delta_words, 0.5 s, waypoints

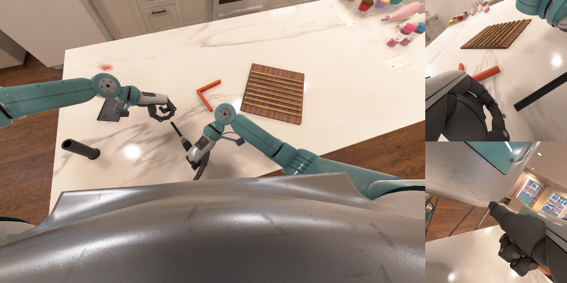R -59 518 101, -18 90 -41, -74 -39 -55, 0, tips 67 94 79, 22 38 63, 5 34 56. L -177 496 301, 21 94 -26, -79 1 -61, 0, tips 18 -39 106, 20 -51 108, 6 -44 67. Base. Head -4 68. Camera 550, 0 93 38, 100 0 0

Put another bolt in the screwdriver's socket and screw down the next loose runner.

R left 9 down 3 away 12 tipaway 1t496502500i501502496m500505499 L up 1t501498499i500504497m500500499 B500500500
